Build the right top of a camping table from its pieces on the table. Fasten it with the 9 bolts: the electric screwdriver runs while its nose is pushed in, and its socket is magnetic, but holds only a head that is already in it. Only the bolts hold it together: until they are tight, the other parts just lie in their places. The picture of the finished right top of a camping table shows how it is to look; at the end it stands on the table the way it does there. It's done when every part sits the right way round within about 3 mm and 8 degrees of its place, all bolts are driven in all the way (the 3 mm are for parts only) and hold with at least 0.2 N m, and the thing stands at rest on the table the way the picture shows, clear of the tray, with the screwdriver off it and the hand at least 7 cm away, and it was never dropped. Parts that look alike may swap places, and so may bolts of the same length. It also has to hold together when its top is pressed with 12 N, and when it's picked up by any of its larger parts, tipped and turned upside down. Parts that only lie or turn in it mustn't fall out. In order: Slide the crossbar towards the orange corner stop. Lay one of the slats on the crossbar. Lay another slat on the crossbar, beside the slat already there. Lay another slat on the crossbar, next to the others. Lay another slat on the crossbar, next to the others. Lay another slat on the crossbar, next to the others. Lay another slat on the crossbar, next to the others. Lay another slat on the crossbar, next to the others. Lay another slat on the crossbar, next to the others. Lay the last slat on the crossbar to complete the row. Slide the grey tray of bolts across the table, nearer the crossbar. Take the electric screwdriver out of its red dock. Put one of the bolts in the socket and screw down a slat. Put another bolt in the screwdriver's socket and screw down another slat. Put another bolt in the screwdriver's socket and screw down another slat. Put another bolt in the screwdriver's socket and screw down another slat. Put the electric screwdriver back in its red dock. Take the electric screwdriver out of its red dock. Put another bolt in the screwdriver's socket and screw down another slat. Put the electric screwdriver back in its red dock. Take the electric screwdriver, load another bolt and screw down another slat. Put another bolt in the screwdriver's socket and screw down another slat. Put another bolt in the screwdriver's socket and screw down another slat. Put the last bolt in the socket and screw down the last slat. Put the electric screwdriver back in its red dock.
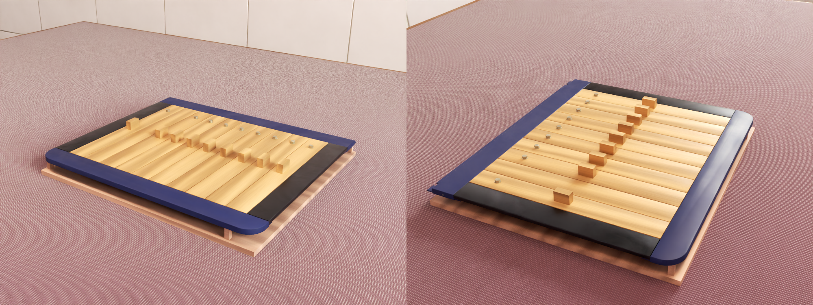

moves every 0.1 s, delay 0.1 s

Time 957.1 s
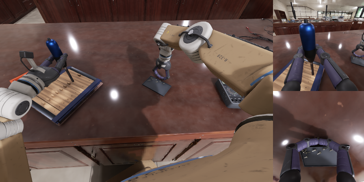C550 R537638390501600501575499434000t500492629i500506630e547551336 L429574351519510598598496481023t500494651i500455656e430602241 E472550

R501493496 Lt503446452i497572482
R500492497 Lt503446451i497572482
R500492497i500494496 Lt503446452i497572482
R500492496 Lt503446451i497572482
R500492496 Lt503446452i497572482
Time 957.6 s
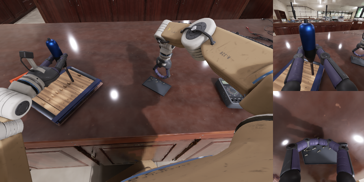C550 R537636390501600501575499434000t500492629i500506630e548549337 L429574351519510598598496481023t500494651i500455656e430602241 E472550

R500493496 Lt503446451i497572482
R500493496 Lt503446452i497572482
Lt503446451i497572482
Lt503446452i497572482
Lt503446451i497572482
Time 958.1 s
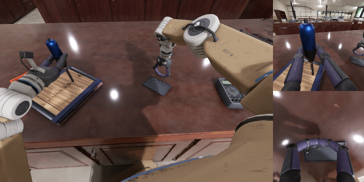C550 R537634390501600501575499434000t500492629i500506630e549547337 L429574351519510598598496481023t500494651i500455656e430602241 E472550

Lt503446452i497572482
Lt503446451i497572482
Lt503446452i497572482
Lt503446451i497572482
Lt503446452i497572482
Lt503446451i497572482
Lt503446452i497572482
Lt503446451i497572482
Lt503446452i497572482
Lt503446451i497572482
Rt500502499 Lt503446452i497572482
Lt503446451i497572482
Lt503446452i497572482
Lt503446451i497572482
Lt503446452i497572482
Lt503446451i497572482
Lt503446452i497572482
Lt503446451i497572482
Lt503446452i497572482
Lt503446451i497572482
Lt503446452i497572482
Lt503446451i497572482
Lt503446452i497572482
Lt503446451i497572482
Lt503446452i497572482
Lt503446451i497572482
Lt503446452i497572482
Lt503446451i497572482
Lt503446452i497572482
Lt503446451i497572482
Lt503446452i497572482
Lt503446451i497572482
Lt503446452i497572482
Lt503446451i497572482
Lt503446452i497572482
Lt503446451i497572482
Lt503446452i497572482
Lt503446451i497572482
Lt503446452i497572482
Lt503446451i497572482
Lt503446452i497572482
Ri500493495 Lt503446451i497572482
Lt503446452i497572482
Lt503446451i497572482
R500498496 Lt503446452i497572482
R499498493 Lt503446451i497572482
R498498489500501500500 Lt503446452i497572482
R497498483 Lt503446451i497572482
R495498479 Lt503446452i497572482
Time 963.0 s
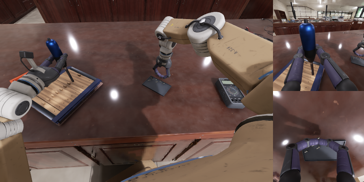C550 R537634388501600500574499433000t500492629i500506630e551546337 L429574351519510598598496481023t500494651i500455656e430602241 E472550

R493497478 Lt503446451i497572482
R493497477 Lt503446452i497572482
R493498476 Lt503446451i497572482
R493498476 Lt503446452i497572482
R492498477 Lt503446451i497572482
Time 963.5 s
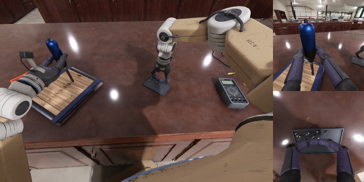C550 R533634377502600501574499433000t500492629i500506630e563542338 L429574351519510598598496481023t500494651i500455656e430602241 E472550

R493499479 Lt503446452i497572482
R495502484 Lt503446451i497572482
R497505489 Lt503446452i497572482
R498506494 Lt503446451i497572482
R499506496 Lt503446452i497572482
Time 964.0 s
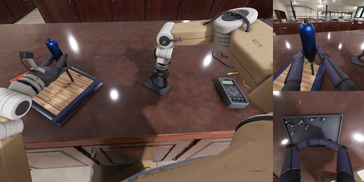C550 R530636370502600501574499433000t500492629i500506630e567543338 L429574351519510598598496481023t500494651i500455656e430602241 E472550

R500504498 Lt503446451i497572482
Lt503446452i497572482
Lt503446451i497572482
Lt503446452i497572482
Lt503446451i497572482
Lt503446452i497572482
Lt503446451i497572482
Lt503446452i497572482
Rt500502500 Lt503446451i497572482
Lt503446452i497572482
Rt500501500i500496497 Lt503446451i497572482
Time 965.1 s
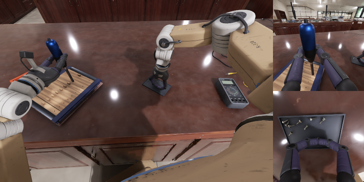C550 R530637369501600500574499433000t500492629i500506630e567544338 L429574351519510598598496481023t500494651i500455656e430602241 E472550

Rt500500499i500499500 Lt503446452i497572482
Rt500498500i500502500 Lt503446451i497572482
Rt500496500i500504500 Lt503446452i497572482
Rt500493500i500508500 Lt503446451i497572482
Rt500495501i500507501 Lt503446452i497572482
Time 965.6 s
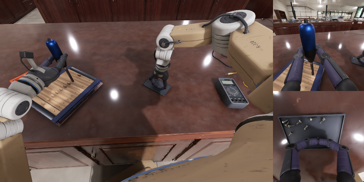C550 R530637369501600500574499433002t500489629i500508630e567544338 L429574351519510598598496481023t500494651i500455656e430602241 E472550

Rt500497501i500505501 Lt503446451i497572482
Lt503446452i497572482
Rt500499500i500502500 Lt503446451i497572482
Lt503446452i497572482
Ri500501500 Lt503446451i497572482
R500496498 Lt503446452i497572482
R500495498 Lt503446451i497572482
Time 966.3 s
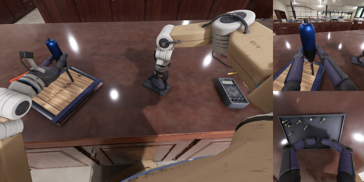C550 R530637369501600500574499433014t500485630i500515630e567544338 L429574351519510598598496481023t500494651i500455656e430602241 E472550

R500493498 Lt503446452i497572482
R499493498 Lt503446451i497572482
R499494498 Lt503446452i497572482
R500495498 Lt503446451i497572482
Lt503446452i497572482
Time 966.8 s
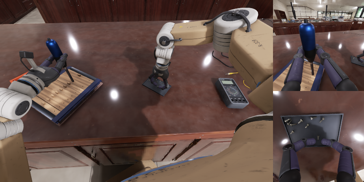C550 R530635369501600500574499433014t500485630i500515630e567543338 L429574351519510598598496481023t500494651i500455656e430602241 E472550

Lt503446451i497572482
Lt503446452i497572482
Lt503446451i497572482
Lt503446452i497572482
Lt503446451i497572482
Lt503446452i497572482
Lt503446451i497572482
Lt503446452i497572482
Lt503446451i497572482
Lt503446452i497572482
Lt503446451i497572482
Lt503446452i497572482
Lt503446451i497572482
Lt503446452i497572482
Lt503446451i497572482
Lt503446452i497572482
Lt503446451i497572482
Lt503446452i497572482
Lt503446451i497572482
Lt503446452i497572482
Lt503446451i497572482
Lt503446452i497572482
Lt503446451i497572482
Lt503446452i497572482
Lt503446451i497572482
Lt503446452i497572482
Lt503446451i497572482
Lt503446452i497572482
Lt503446451i497572482
Lt503446452i497572482
Lt503446451i497572482
Lt503446452i497572482
Lt503446451i497572482
Lt503446452i497572482
Lt503446451i497572482
Lt503446452i497572482
Lt503446451i497572482
Lt503446452i497572482
Lt503446451i497572482
Lt503446452i497572482
Lt503446451i497572482
Lt503446452i497572482
Lt503446451i497572482
Lt503446452i497572482
Lt503446451i497572482
Lt503446452i497572482
Lt503446451i497572482
Lt503446452i497572482
Lt503446451i497572482
Lt503446452i497572482
Lt503446451i497572482
Lt503446452i497572482
Lt503446451i497572482
Lt503446452i497572482
Lt503446451i497572482
Lt503446452i497572482
R500500500 Lt503446451i497572482
R499501500501500500500 Lt503446452i497572482
R499502499 Lt503446451i497572482
R499502499 Lt503446452i497572482
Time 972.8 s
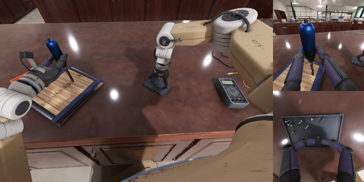C550 R530635370501600501574500433014t500485630i500515630e567543338 L429574351519510598598496481023t500494651i500455656e430602241 E472550

R500503499 Lt503446451i497572482
R500503499 Lt503446452i497572482
Lt503446451i497572482
R500500498 Lt503446452i497572482
R500500498 Lt503446451i497572482
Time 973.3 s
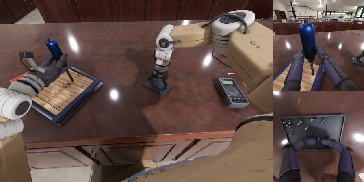C550 R530637370501600501574500433014t500485630i500515630e567544338 L429574351519510598598496481023t500494651i500455656e430602241 E472550

R500500498 Lt503446452i497572482
R499500499 Lt503446451i497572482
Lt503446452i497572482
R500500498 Lt503446451i497572482
Lt503446452i497572482
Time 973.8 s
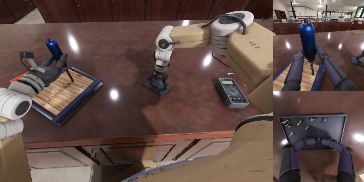C550 R530638370501600501574500433014t500485630i500515630e566545338 L429574351519510598598496481023t500494651i500455656e430602241 E472550

R500498498 Lt503446451i497572482
Lt503446452i497572482
Lt503446451i497572482
Lt503446452i497572482
Ri500500501 Lt503446451i497572482
Lt503446452i497572482
Lt503446451i497572482
Lt503446452i497572482
Ri500501501 Lt503446451i497572482
Lt503446452i497572482
R500499499 Lt503446451i497572482
R500501498 Lt503446452i497572482
R500503498i500499500 Lt503446451i497572482
R500505498t500503499i500496498 Lt503446452i497572482
Rt500506498i500491496 Lt503446451i497572482
R501504498t500509496i500486493 Lt503446452i497572482
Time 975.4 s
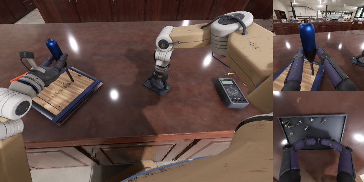C550 R530639370501600501574500433012t500485629i500513629e566545338 L429574352519510598598496481023t500494651i500455656e430602241 E472550

R501504498t500507497 Lt503446451i497572482
R501504498t500504500i500493498 Lt503446452i497572482
R501504498t500502501i500496500 Lt503446451i497572482
R501505498t500500502i500499501 Lt503446452i497572482
Rt500499503i500501502 Lt503446451i497572482
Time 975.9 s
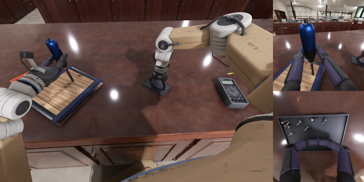C550 R530639370501600501574500433000t500491625i500506626e566546338 L429574352519510598598496481023t500494651i500455656e430602241 E472550

Rt500498504i500502503 Lt503446452i497572482
R502506498i500501503 Lt503446451i497572482
Rt500500502i500498501 Lt503446452i497572482
Rt500502501i500495499 Lt503446451i497572482
Rt500504500i500492497 Lt503446452i497572482
Ri500491497 Lt503446451i497572482
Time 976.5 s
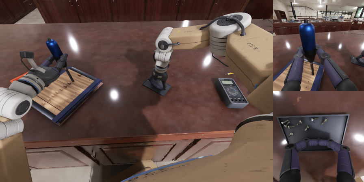C550 R530640371501600501574500433000t500492625i500507626e566546338 L429574352519510598598496481023t500494651i500455656e430602242 E472550

Rt500505500i500490497 Lt503446452i497572482
Lt503446451i497572482
Lt503446452i497572482
Rt500505499 Lt503446451i497572482
Lt503446452i497572482
Lt503446451i497572482
Lt503446452i497572482
Lt503446451i497572482
Re502517498 Lt503446452i497572482
R502505498t500508497i500486493 Lt503446451i497572482
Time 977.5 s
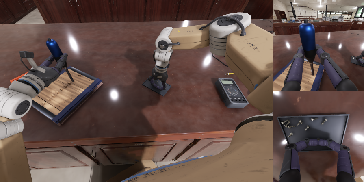C550 R530639371501600501574500433000t500492626i500507626e566546339 L429574352519510598598496481023t500494651i500455656e430602242 E472550

R502504498t500511495i500482489 Lt503446452i497572482
R501503498t500512494i500481488 Lt503446451i497572482
R501502498i500480488 Lt503446452i497572482
R502501498 Lt503446451i497572482
R502501498i500481488 Lt503446452i497572482
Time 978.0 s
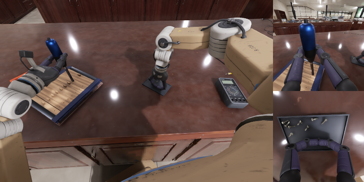C550 R530639370501600501574500433000t500492626i500507626e567548338 L429573352519510598598496481023t500494651i500455656e430602242 E472550

R501500498t500510495i500484490 Lt503446451i497572482
Rt500509495i500485491 Lt503446452i497572482
Ri500485490 Lt503446451i497572482
Lt503446452i497572482
R501500498 Lt503446451i497572482
Lt503446452i497572482
